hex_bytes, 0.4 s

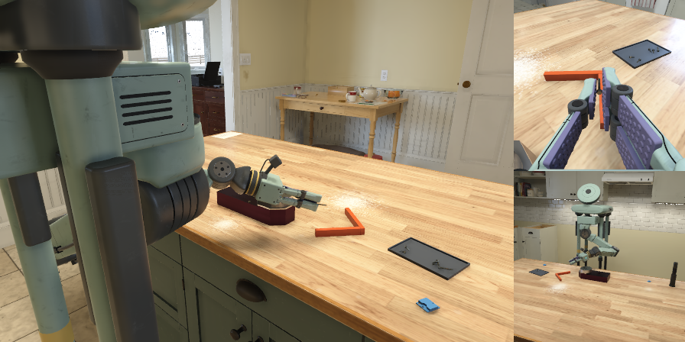R 139 361 833, 95 32 4, 5 0 -100, 6. Base. Camera 1222, 0 32 95, 100 1 0

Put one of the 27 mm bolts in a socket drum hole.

84D6985E962C2B9948FFF800800800
